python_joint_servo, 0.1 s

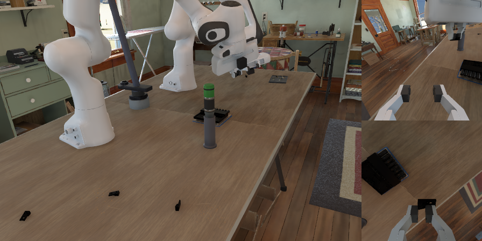R joints 0 18 42 127 4 28 -109, 487 46 953, -2 31 -95, 59 77 24, 11. L joints -2 10 -6 156 115 81 -181, 491 252 933, 57 -82 -8, -81 -54 -23, 36. Camera 875 -1063 1251, -47 79 -39, 87 49 -6
right.servo_j([-0.006, 0.321, 0.738, 2.215, 0.077, 0.497, -1.897])
right.gripper.move(0.011)
left.servo_j([-0.034, 0.181, -0.110, 2.729, 2.011, 1.420, -3.157])
left.gripper.move(0.036)

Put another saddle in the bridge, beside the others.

right.servo_j([-0.012, 0.294, 0.715, 2.301, -0.015, 0.490, -1.979])
right.gripper.move(0.007)
left.servo_j([-0.033, 0.181, -0.110, 2.729, 2.013, 1.419, -3.157])
